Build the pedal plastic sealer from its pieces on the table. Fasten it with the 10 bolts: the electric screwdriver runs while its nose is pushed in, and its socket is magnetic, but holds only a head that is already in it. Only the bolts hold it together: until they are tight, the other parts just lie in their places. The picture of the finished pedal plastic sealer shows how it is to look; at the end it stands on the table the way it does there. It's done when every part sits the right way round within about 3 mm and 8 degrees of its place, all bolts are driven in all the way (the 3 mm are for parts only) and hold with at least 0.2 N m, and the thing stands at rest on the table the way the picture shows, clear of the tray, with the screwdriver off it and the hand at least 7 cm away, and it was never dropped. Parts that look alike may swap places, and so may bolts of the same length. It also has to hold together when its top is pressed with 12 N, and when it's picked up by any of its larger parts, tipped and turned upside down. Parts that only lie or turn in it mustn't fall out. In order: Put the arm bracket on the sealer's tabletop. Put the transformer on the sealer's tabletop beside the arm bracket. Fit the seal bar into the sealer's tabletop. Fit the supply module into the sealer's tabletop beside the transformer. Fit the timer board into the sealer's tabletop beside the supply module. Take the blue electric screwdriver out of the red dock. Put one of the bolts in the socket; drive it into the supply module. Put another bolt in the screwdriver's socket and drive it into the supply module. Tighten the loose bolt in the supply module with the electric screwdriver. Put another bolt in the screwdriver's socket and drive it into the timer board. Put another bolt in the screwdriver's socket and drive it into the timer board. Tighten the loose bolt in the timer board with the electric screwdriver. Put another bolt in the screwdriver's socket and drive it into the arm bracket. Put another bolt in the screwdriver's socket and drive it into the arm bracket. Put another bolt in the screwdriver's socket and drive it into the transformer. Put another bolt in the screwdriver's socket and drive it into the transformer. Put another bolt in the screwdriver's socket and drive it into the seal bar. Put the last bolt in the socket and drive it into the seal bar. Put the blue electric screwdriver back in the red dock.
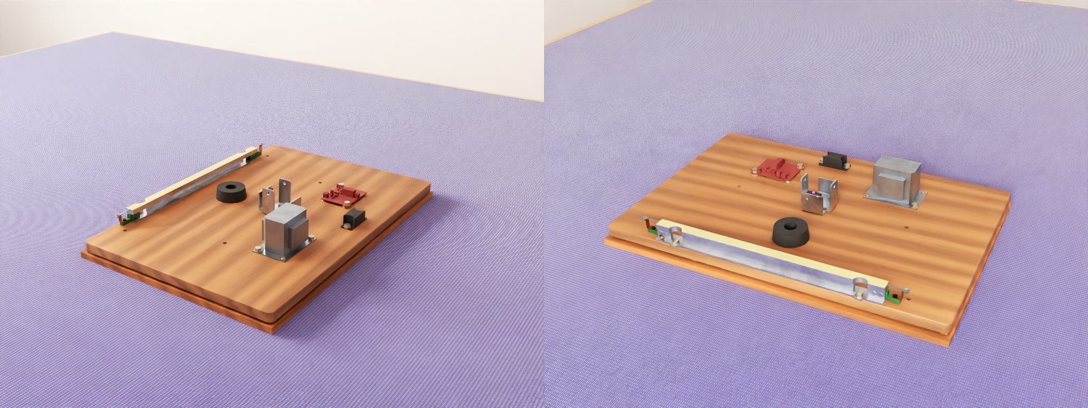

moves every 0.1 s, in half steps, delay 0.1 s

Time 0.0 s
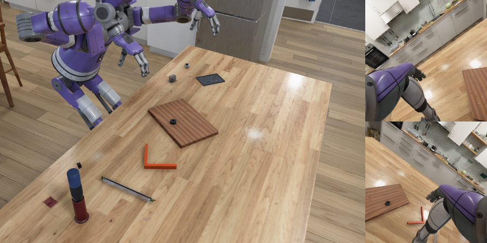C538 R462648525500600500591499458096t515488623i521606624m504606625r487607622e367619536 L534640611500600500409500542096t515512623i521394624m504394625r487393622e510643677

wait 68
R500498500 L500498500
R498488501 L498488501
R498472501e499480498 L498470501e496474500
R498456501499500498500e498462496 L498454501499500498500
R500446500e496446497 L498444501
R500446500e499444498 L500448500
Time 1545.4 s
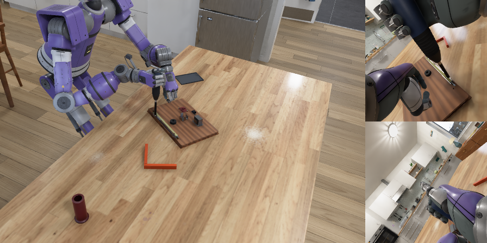C538 R497675565595492529529494404000t565595580i522537577m505535575r489532573e381709548 L496717575500600500457500590002t518465607i518441608m506457574r490460566e468700662

hold
hold
hold
hold
hold
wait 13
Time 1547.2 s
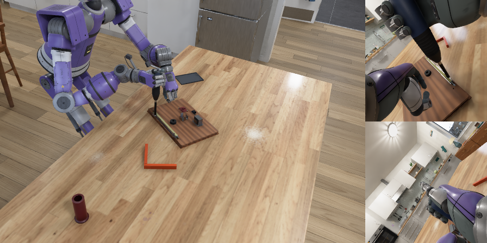C538 R497675565595493529529494404000t565595580i522537577m505535575r489532573e381709548 L496717575500600500457500590002t518465607i518441608m506457574r490460566e468700662

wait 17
R500500500
R502498499
hold
R504500498
hold
R503498501500498500500
hold
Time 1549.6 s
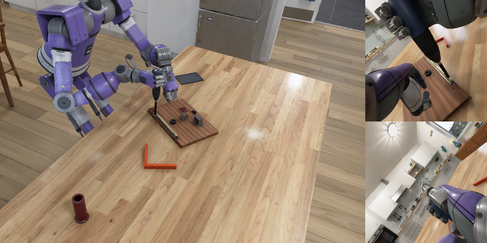C538 R498675565595493530529494405000t565595580i522537577m505534575r489532573e382709548 L496717575500600500457500590002t518465607i518441608m506457574r490460566e468700662

R501498502
R497498504
hold
R496498502
R496498497
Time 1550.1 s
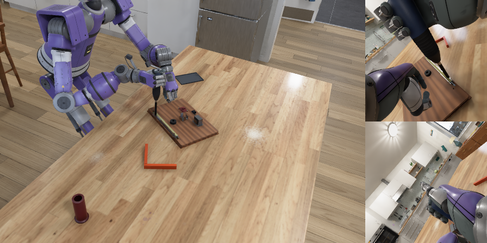C538 R497675565595492530530494405000t565595580i522537577m505534575r489532573e382709548 L496717575500600500457500590002t518465607i518441608m506457574r490460566e468700662

hold
hold
R501500497
R504500498
R504500500
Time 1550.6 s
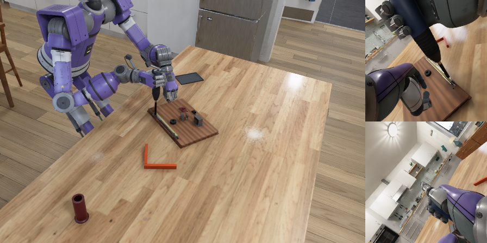C538 R497675565595492530530494405000t565595580i522537577m505534575r489532573e381709548 L496717575500600500457500590002t518465607i518441608m506457574r490460566e468700662

hold
R501500502
R499500503
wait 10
R497500499
hold
R498502501
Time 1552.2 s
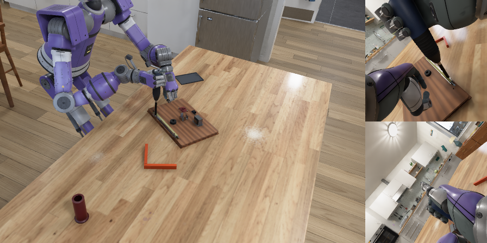C538 R497676565595492530530494405000t565595580i522537577m505534575r489532573e381709548 L496717575500600500457500590002t518465607i518441608m506457574r490460566e468700662

R498504501
R501506502
R503504501
R503506501e504500498
R503506501
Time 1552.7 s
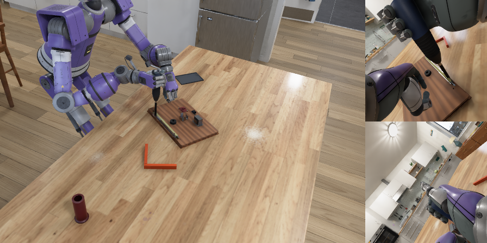C538 R497676565595492530530494405000t565595580i522537577m505534575r489532573e381710548 L496717575500600500457500590002t518465607i518441608m506457574r490460566e468700662

hold
R500504500
hold
R497506499
hold
R498506496
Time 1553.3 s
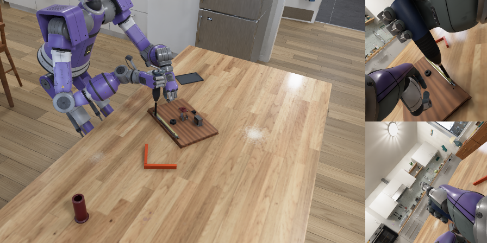C538 R497677565595493530530493405000t565595580i522537577m505535575r489532573e381710548 L496717575500600500457500590002t518465607i518441608m506457574r490460566e468700662

hold
R500506496
R503506496e494508519
hold
R502506499
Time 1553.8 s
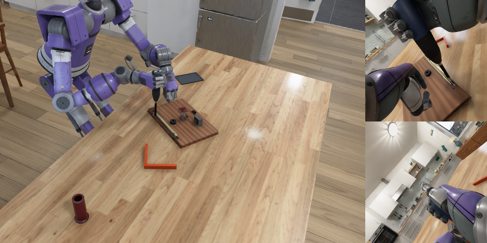C538 R498677565595493530530494405000t566595580i522537577m505534575r489532573e380710550 L496717575500600500457500590002t518465607i518441608m506457574r490460566e468700662

R502506499
R501506502
hold
hold
hold
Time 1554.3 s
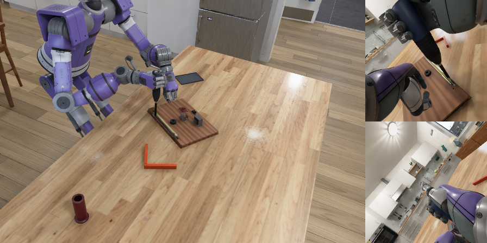C538 R498677565595493530530494405000t566595580i522537577m505534575r489532573e381711550 L496717575500600500457500590002t518465607i518441608m506457574r490460566e468700662

R499506498
hold
hold
R501508497
hold
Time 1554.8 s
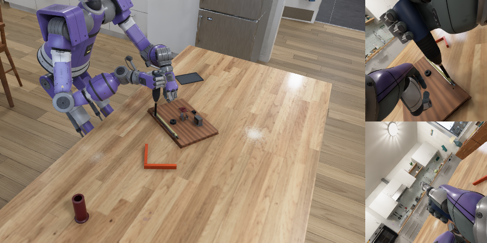C538 R497677565595493530530493405000t566595580i522537577m505534575r489532573e380711550 L496717575500600500457500590002t518465607i518441608m506457574r490460566e468700662

R500508500
R500508500
R500510500
hold
hold
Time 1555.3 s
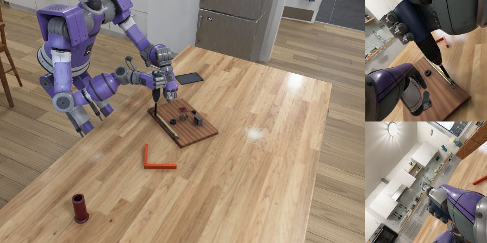C538 R497678565595493530530493405000t566595580i522537577m505534575r489532573e380711551 L496717575500600500457500590002t518465607i518441608m506457574r490460566e468700662

hold
hold
hold
hold
hold
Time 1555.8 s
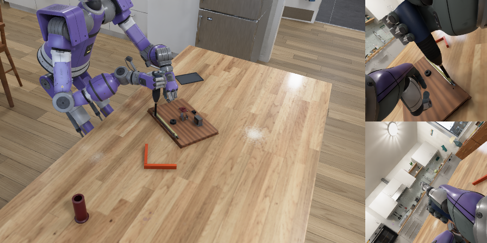C538 R497678565595493530530493405000t566595580i522537577m505534575r489532573e380711551 L496717575500600500457500590002t518465607i518441608m506457574r490460566e468700662

hold
hold
hold
Ri500502493m500503493r500502495
R500506500502502499500r500501494
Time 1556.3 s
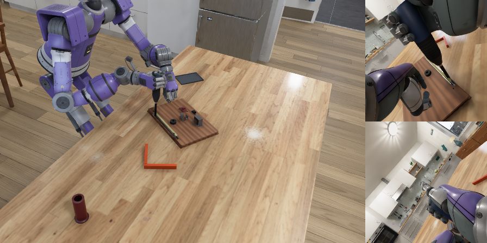C538 R497678565595493531530493405000t566595580i522537577m505534575r489532573e380711551 L496717575500600500457500590002t518465607i518441608m506457574r490460566e468700662

hold
hold
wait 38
R501504497 L505500509
R499500498 L510498520
R500496500 L518496540
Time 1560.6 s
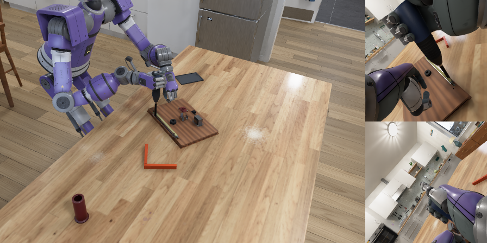C538 R497678565595493530530494405000t566595580i521537577m505534575r489532572e380711551 L497717576500600500457500590002t518465607i518441608m506457574r490460566e468700664

R500490500 L526494559
R500484500 L536492578
R500472500 L542490591
R498460501 L543488597500498500500
R500450500 L544488603
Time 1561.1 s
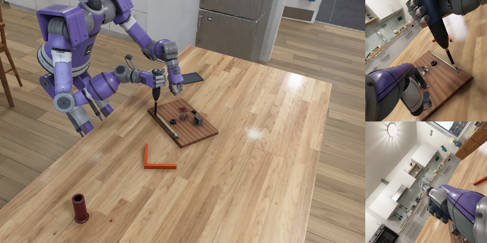C538 R497674565595492530529494405000t565595580i521537577m505534574r489532572e382710550 L505715594500600500457500590002t518465607i518441608m506457574r490460566e470698680

R506448504498496501500 L546488602
R514452511498490501500e538482469 L549488601
R523458518501482502500 L550492598
R529466521501476502500 L545500596
R535470525498474501500 L544508594
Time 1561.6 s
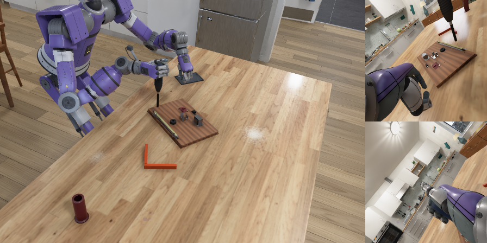C538 R501662568592492538538495408000t565595580i521537577m505534574r489532572e391706543 L518713620500600500457500590002t518465607i518441608m506457574r490460566e469693699

R539474527498474501500e539466462 L545514596499498498500
R532480522499478503500 L545520596496498497500
R521486514499484503500 L543524597
R509490509 L543526597497500499500
L545526596496500497500
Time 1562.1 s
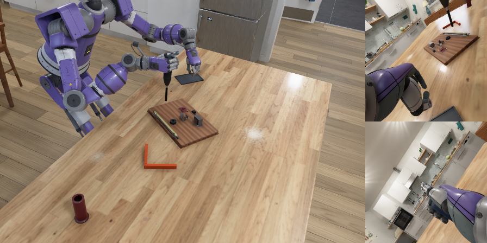C538 R508657574583492555554494416000t565595580i521537577m505534574r489532572e399700537 L529717645501600498456502590002t518465607i518441608m506457574r490460566e464688713

L546530598
R500500500 L543530597497500499500
L539526590497498499500
L533520578
L525514557499500498500
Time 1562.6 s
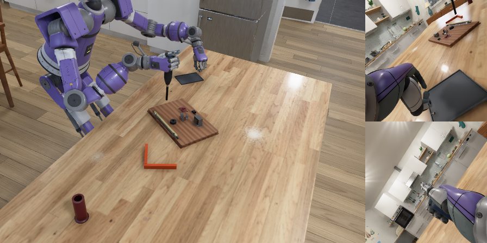C538 R508657574583492555554494416000t565595580i521537577m505534574r489532572e399700537 L540724668502600494456506589002t518465607i518441608m506457574r490460566e462685718

L516508539499500498500
L508506520
hold
hold
hold
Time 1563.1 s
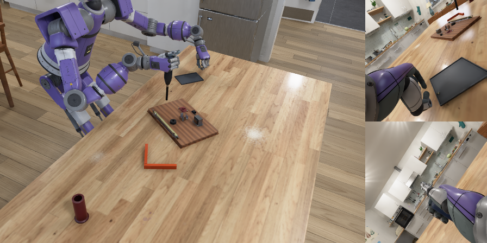C538 R508657574583492555554494416000t565595580i521537577m505534574r489532572e399700537 L543726675503600494456507589002t518465607i518441608m506457574r490460566e463684719

hold
hold
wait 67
L497508499
L491520496
L486534494
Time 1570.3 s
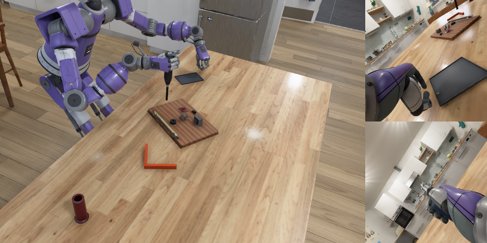C538 R508657574583492555554494416000t565595580i521537577m505534574r489532572e399700537 L542727675503600494456507589002t518465607i518441608m506457574r490460566e462685718

L480542492
L484538495
L489528497
L497518499
L500510500
